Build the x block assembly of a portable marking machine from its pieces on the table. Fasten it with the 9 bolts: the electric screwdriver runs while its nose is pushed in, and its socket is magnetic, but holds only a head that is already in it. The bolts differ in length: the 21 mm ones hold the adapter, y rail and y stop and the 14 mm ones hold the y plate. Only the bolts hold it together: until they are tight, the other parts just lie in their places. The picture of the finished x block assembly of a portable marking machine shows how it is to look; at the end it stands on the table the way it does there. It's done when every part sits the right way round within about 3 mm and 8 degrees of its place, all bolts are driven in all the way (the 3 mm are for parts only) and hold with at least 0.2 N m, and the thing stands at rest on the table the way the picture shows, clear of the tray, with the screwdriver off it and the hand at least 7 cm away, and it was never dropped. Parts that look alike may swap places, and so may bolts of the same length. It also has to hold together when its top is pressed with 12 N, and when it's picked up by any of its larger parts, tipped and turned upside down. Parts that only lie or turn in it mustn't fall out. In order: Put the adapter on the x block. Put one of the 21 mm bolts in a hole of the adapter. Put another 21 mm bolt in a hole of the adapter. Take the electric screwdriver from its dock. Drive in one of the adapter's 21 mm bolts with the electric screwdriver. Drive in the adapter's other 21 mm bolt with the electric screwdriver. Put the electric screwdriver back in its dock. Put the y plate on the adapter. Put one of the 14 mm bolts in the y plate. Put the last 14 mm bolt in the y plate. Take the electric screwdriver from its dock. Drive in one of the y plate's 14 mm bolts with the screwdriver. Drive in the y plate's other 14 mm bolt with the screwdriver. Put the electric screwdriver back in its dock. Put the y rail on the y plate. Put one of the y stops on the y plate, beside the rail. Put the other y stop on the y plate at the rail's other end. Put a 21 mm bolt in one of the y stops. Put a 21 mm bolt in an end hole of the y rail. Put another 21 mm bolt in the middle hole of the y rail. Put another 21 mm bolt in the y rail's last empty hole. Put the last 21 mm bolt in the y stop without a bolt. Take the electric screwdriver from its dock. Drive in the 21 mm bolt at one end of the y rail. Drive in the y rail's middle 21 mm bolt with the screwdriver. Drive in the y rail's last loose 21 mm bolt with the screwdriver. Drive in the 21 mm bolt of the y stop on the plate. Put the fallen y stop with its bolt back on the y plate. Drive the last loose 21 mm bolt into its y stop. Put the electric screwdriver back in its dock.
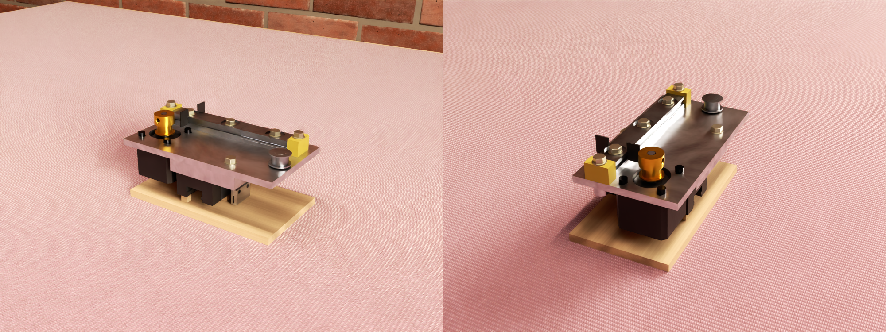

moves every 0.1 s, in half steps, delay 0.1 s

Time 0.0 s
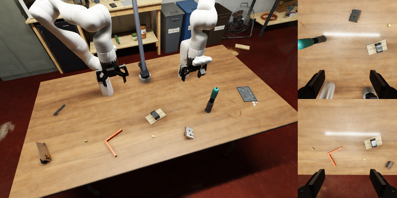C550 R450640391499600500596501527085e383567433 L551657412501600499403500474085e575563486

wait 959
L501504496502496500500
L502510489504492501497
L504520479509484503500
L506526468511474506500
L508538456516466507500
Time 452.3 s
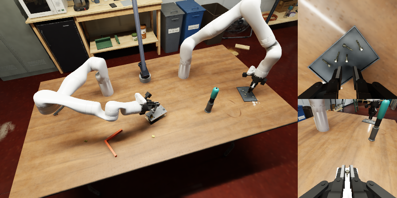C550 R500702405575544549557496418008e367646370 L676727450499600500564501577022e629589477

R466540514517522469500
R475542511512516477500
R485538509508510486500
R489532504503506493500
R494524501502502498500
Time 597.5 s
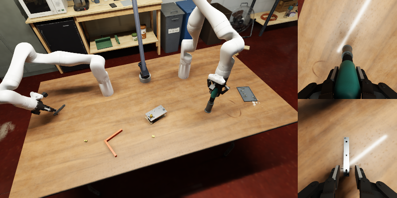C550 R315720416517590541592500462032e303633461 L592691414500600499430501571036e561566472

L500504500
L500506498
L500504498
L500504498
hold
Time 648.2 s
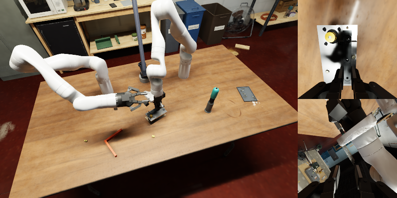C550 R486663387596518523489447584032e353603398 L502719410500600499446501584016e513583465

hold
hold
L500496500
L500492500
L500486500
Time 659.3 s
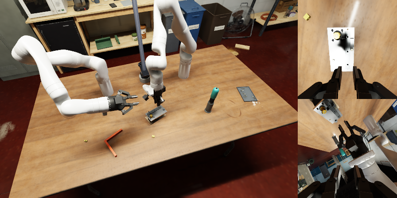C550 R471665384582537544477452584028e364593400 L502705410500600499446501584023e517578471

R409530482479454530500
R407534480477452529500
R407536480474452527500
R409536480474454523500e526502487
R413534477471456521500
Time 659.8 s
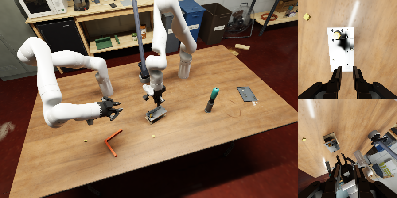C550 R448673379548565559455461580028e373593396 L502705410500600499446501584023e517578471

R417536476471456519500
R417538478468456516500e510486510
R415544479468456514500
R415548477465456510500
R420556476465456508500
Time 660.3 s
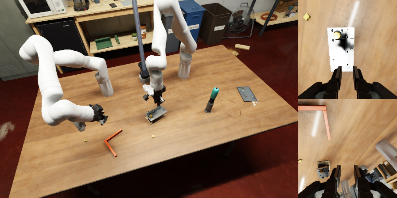C550 R425683373516585551431473567028e375591397 L502705410500600499446501584023e517578471

R422558475467458506500e473482533
R425556479466460504500
R423552479465462500500
R428552483467462498500
R432554482469464495500e449492546
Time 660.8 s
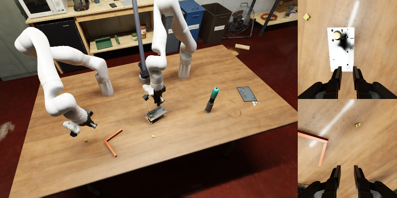C550 R405698367498597526410487543028e368586406 L502705410500600499446501584023e517578471

R436558483473466495500
R445558488477472494500
R458554493481478493500
R471546495487484496500
R479536498491490497500
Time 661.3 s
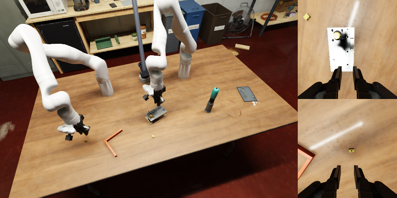C550 R390712363499600504402499518028e356587414 L502705410500600499446501584023e517578471

R489526498
R494518501
Re495506497
R500502500
hold
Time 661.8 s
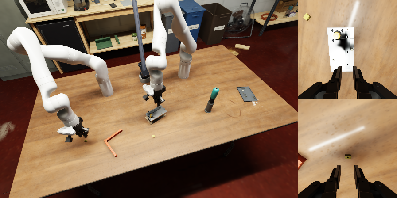C550 R387719363500600500401500513028e353590413 L502705410500600499446501584023e517578471

hold
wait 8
R500502500
R498510500
R498520502500502500500
R496528503
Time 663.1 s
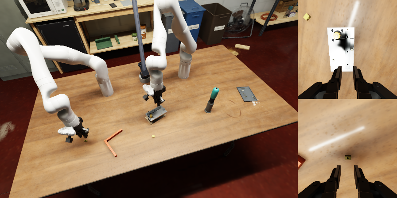C550 R386720363500600500401500514028e352590413 L502705410500600499446501584023e517578471

R498532500500502500500
R498532502
R502528500
R500522500
R502516500500500500500
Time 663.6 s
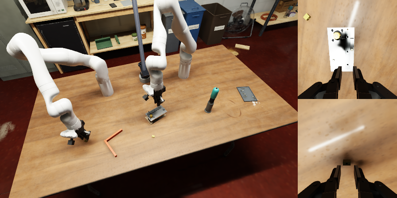C550 R386728363500600500401500515028e352594409 L502705410500600499446501584023e517578471

R500510498
R500506498
hold
hold
R500500500500500500473
hold
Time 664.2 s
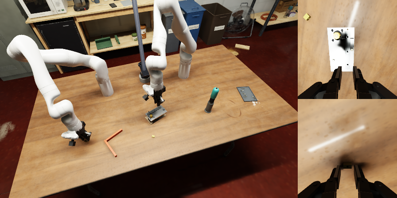C550 R386730363500600500401500515028e352595407 L502705410500600499446501584023e517578471

hold
hold
hold
hold
hold
hold
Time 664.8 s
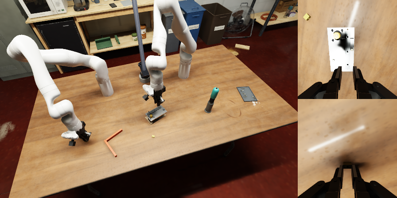C550 R386730363500600500401500515017e352595407 L502705410500600499446501584023e517578471

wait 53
R500498500 L500498502
R500494500 L507498507500504500500
R500488500 L517496517500506500500
R500480502e494492513 L528494530500510500500
R507468505500502500500 L538492540498514500500
R518456509500504500500 L550490550498520500500
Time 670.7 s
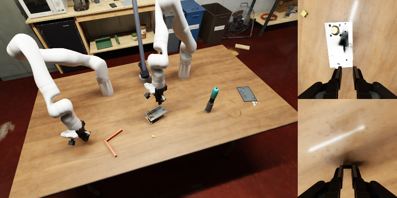C550 R386728363500600500401500515017e352594408 L505705413500600499449500586023e520575473

R533452512502506500500 L557488559500522500500
R546454518502508500500 L565488566500524500500
R561456524500510500500 L569492567500526500500
R577458531500514500500e550462515 L573494564500526498500
R588464537500516500500 L576492561500526498500
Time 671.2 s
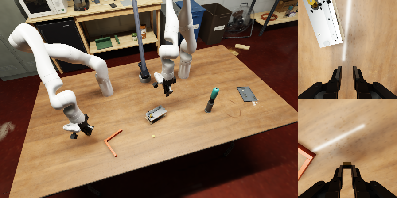C550 R396716367500600500402500521017e359585414 L520702429499600499468501595023e535566484

R591468541502516500500 L577492557502528498500
R589474541502516500500e556472508 L581494553502528500500
R587478541502516500500 L582496550500528500500
R588480539500516500500 L584498548500528498500
R588478535500516500500e556480506 L585500546500528498500
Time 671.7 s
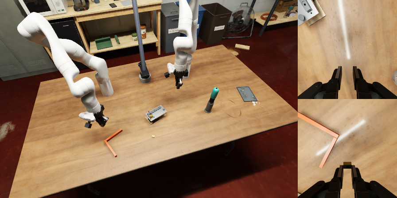C550 R419708378500600501407500536017e375576417 L541701444499600499493501600023e552561496

R585480533500516498500 L586502539500526498500
R579482531500514498500 L579502533502524498500
R572486530502514500500 L572500528502522498500
R568490526502512500500e539498493 L567500522500522498500
R563494523500512500500 L562502519500520500500
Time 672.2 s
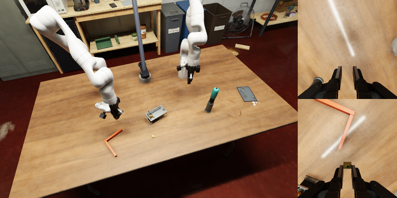C550 R440703387500600500413500549017e390572419 L562701455499600499517501599023e562559505

R559496522500510500500 L559502514502518498500
R557496522500510500500 L559502514502516498500
R557494522500510498500 L559504514500518498500
R557494522500510498500e533502494 L557504514500518498500
R557494522500510500500 L557504512500518498500e508500488
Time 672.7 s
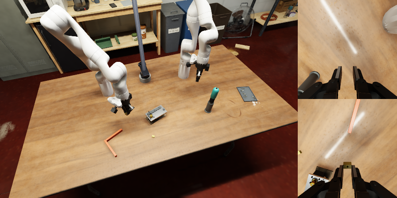C550 R456701393500600500418500557017e401572417 L578701460499600499534501594023e564559507

R555498525500510500500 L559506510500518498500
R555498521500510500500 L567510508500520500500
R555500523502510500500 L576512507500522500500e522502462
R557500524500510500500 L578512506500524500500
R559500524500510500500 L580512506500524500500e538506463
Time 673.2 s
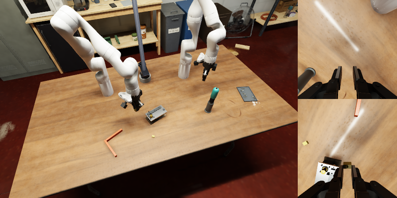C550 R471701399500600501424499565017e411573416 L591703462499600499547501588023e565559502

R563500525500512500500 L580512504500524500500
R570504526500514500500 L584512501500524500500e555508468
R579506531500514500500 L585514499500526498500e567512476
R585510531500516500500 L588518494500528498500
R590514535500516498500e574526495 L596520489500528500500
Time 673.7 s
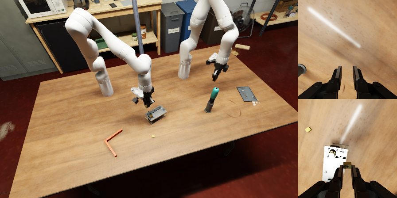C550 R488701406499600501432499573017e425576415 L612706463499600500566501575023e578561494

R586520535500514500500 L597520485500526500500
R579522534498514500500 L594520481500526500500
R562528527498512498500 L591520477500526498500
R546530518500508498500 L591522474500526498500
R524532510e528522489 L586524472500524500500
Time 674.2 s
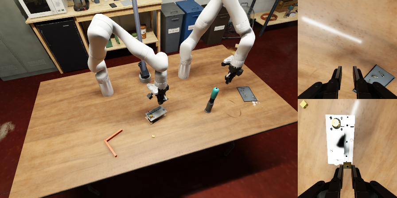C550 R509707415499600500443499582017e445583415 L637711459499600500583501556023e597568485

R511532506500502498500 L584524469500524500500
R503530504 L583526467500524498500
R500526500 L583530465500522498500
R498518498 L570532469500518500500
R498510500 L556530474500514500500
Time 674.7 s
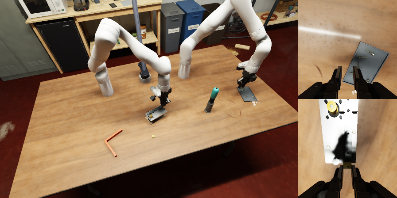C550 R513715416500600500444500583017e450587414 L660718451499600501593501536023e615579479

R500502500500500500500 L538528483500510498500
L523528490498506498500
L512522498
L504516501500500500500
L500506500
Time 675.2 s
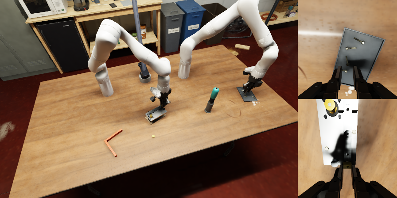C550 R512716417500600500444500583017e451587413 L669726448499600500596501529023e625587475

L498504500
hold
hold
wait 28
R498500498
R498502498500502500500
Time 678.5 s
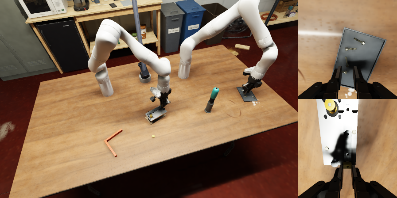C550 R512716417500600500444500583017e451587413 L669726447499600501596501529023e625587475

R496502499
R496504499
R496504499498500500500
R497502496
hold
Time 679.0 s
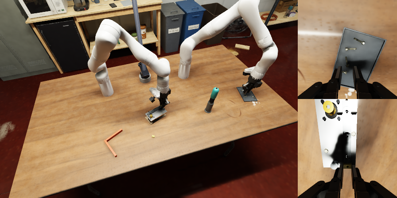C550 R512717416500600500445500584017e451587414 L669726447499600501596501529023e625587475

hold
hold
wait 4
R498502498500500500514
R500502498500500500504
hold
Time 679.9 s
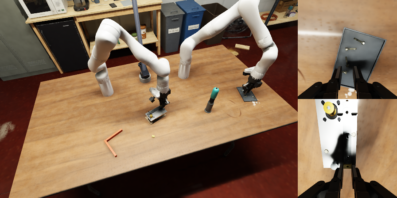C550 R511717416500600500445500584017e451587414 L669726447499600501596501529023e625587475

hold
R500502500
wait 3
R500502502
R500500502
R500498502
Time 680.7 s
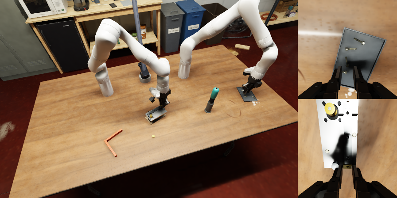C550 R511717416500600499445500584021e450587414 L669726447499600501596501529023e625587475

R500490502
R500482500
R502472500
R502468502
R502460502e483488505
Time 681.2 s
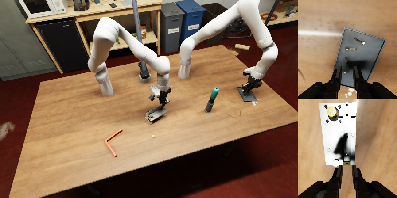C550 R511712416500600500445500584021e449585415 L669726447499600501596501529023e625587475

R500456500
R500462500
R502472502
R500486500
hold
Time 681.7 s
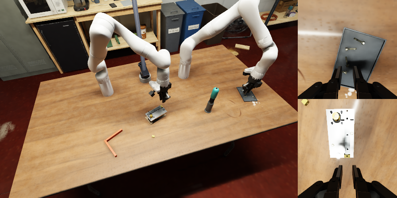C550 R512703416500600499445500584021e445582417 L669726447499600501596501529023e625587475

hold
hold
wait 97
R497498494500498500500
R493498485500494500507
R488496468500486500500
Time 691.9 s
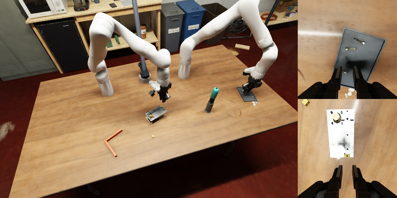C550 R512703416500600500445500583021e445582417 L669726447499600501596501529023e625587475

R484498454500478500500
R481498438502474498500e464518449
R479498431506470497500
R477500427507470495500
R480506436510470490500
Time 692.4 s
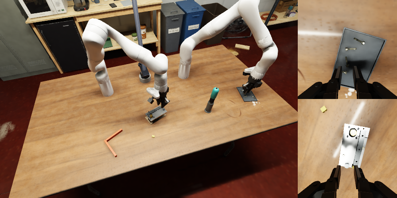C550 R507702403501600501429500571028e437585407 L669726447499600501596501529023e625587475

R479508441514472489500
R480508443518472489500e447548430
R482510446520474488500
R480512447522474488500
R483514448524476488500
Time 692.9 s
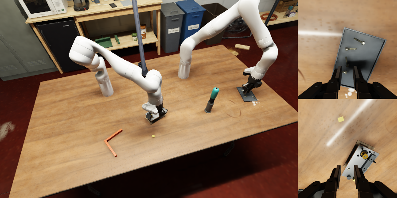C550 R502704387508598516413499549028e425595391 L669726447499600501596501529023e625587475

R478518443526478487500
R478522443528478487500e478598435
R479524441526482489500
R482524442527488491500
R482524446525490493500
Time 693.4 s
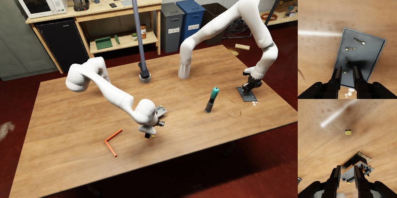C550 R497708372513590540405501530028e418617374 L669726447499600501596501529023e625587475

R483528452523494494500
R489530459521496494500
R491530463520498496500
R492530469518500497500
R496530476516500497500
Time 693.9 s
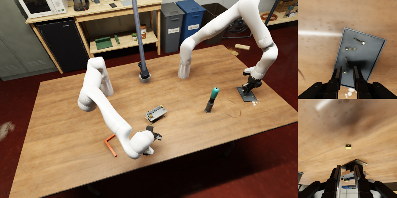C550 R493714359517579559403501526028e425640367 L669726447499600501596501529023e625587475

R497532482514500498500
R499528496512498498500
R501526506508500501500
R504518509
R504512509
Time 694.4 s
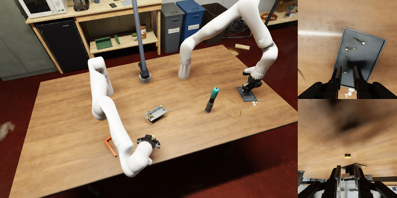C550 R492721355519571568403501526028e434657367 L669726447499600501596501529023e625587475

R501506504500500500500
hold
hold
R500500502
hold
